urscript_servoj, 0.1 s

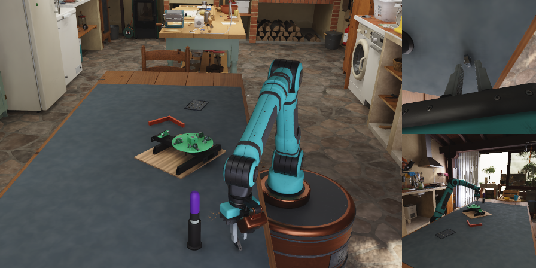R joints -71 26 82 2 71 -50, 323 798 43, -3 3 -100, -86 -51 1, 23. Base. Camera 379 1782 846, 6 -90 -43, -100 -7 1
servoj([-1.2446, 0.4476, 1.4362, 0.0335, 1.2436, -0.8713])
rq_move(202)
set_base([0.000, 0.000, 0.0000])

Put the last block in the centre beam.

servoj([-1.1942, 0.3699, 1.4694, 0.2110, 1.1622, -0.9842])
rq_move(195)
set_base([0.000, 0.000, 0.0001])
